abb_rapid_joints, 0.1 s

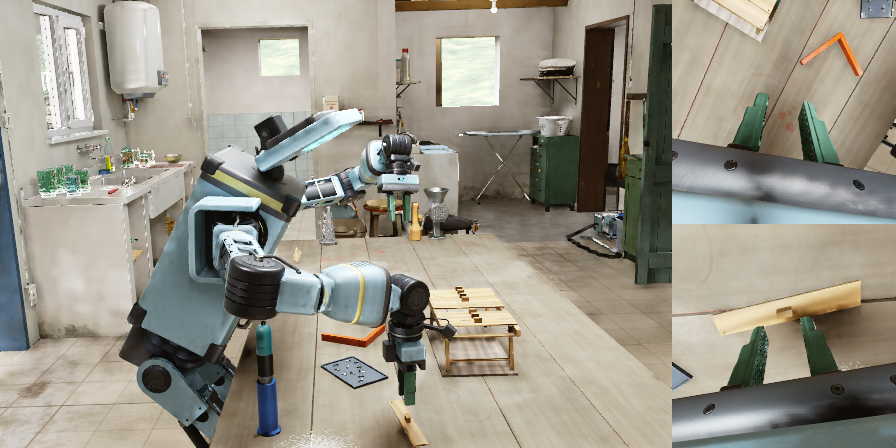R joints 116 80 -99 111 -95 79 21, 429 -444 822, 0 0 -100, 17 -99 0, 34. L joints 118 44 -60 107 -73 100 -5, 468 165 1062, 0 -34 -94, -96 -28 10, 32. Torso joints 371. Base. Camera 320 -1632 1416, -2 98 -20, 100 1 -3
T_ROB_R: MoveAbsJ [116.3,80.0,-98.7,110.7,-94.8,78.8,21.4], vmax, fine, tool0;
T_ROB_R: g_MoveTo 33.6;
T_ROB_L: MoveAbsJ [118.3,44.4,-60.1,107.4,-73.3,99.7,-5.2], vmax, fine, tool0;
T_ROB_L: g_MoveTo 31.8;
Set_torso [371.1];
Set_base [0.0,0.0,0.0];

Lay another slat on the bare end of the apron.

T_ROB_R: MoveAbsJ [115.8,79.9,-98.9,110.5,-95.1,78.2,21.4], vmax, fine, tool0;
Set_base [-0.1,0.2,0.0];
